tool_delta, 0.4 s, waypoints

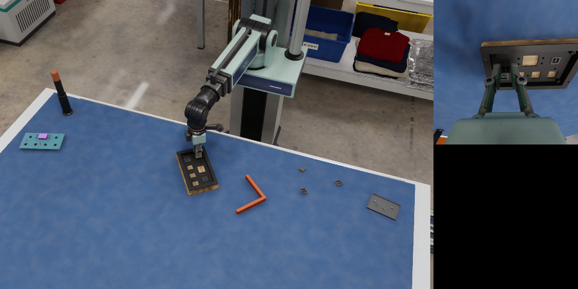R -60 1332 1142, -1 100 0, 30 0 -95, 19. Base. Camera 1390, 1 75 66, 100 -1 0

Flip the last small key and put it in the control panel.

R499501513501500500491 B500500500
